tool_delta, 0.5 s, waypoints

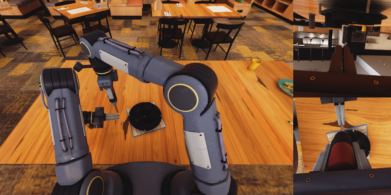R -160 406 364, -1 100 0, -17 0 99, 37. L -172 613 361, 95 24 18, -18 0 98, 2. Base. Head 0 50. Camera 730, 0 77 64, 100 0 0

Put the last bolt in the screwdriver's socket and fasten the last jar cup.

R502498505500500500464 L500500500500500500498 B500500500
